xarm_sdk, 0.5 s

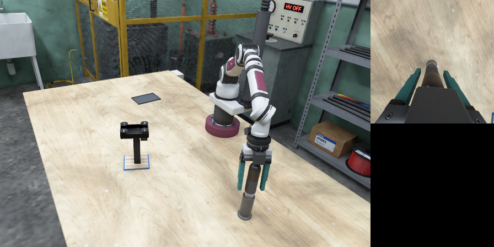R 279 478 130, 7 13 -99, 86 -51 0, 60. Camera 830 913 728, -48 -72 -50, -85 52 6
arm.set_servo_cartesian([279.4, 477.7, 130.2, -179.8, -8.4, 59.6])
arm.set_gripper_position(634)

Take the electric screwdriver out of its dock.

arm.set_servo_cartesian([279.4, 477.6, 130.8, -179.8, -8.4, 59.6])
arm.set_gripper_position(119)
